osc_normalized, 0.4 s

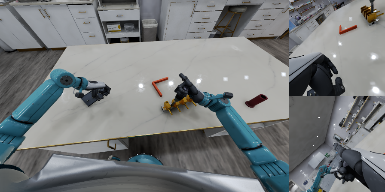R 415 -97 206, -50 84 20, 86 50 6, 0, tips 66 95 79, 21 32 69, 4 30 66. L 459 275 55, -17 -10 -98, -84 53 9, 4, tips 18 -33 106, 18 -61 107, 6 -43 74. Base. Camera 163 7 533, 57 6 -82, 10 -100 0

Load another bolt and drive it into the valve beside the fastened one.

[0.009, 0.150, -0.024, -0.167, 0.013, -0.007, 1.00, 0.000, 0.000, 0.000, 0.000, 0.000, 0.000, 0.000, 0.000, 0.000, -0.022, 0.390, -0.080, 0.108, -0.091, 0.423, 0.92, 0.000, 0.000, 0.000, 0.000, 0.000, 0.000, 0.000, 0.000, 0.000, 0.000, 0.000, 0.000]
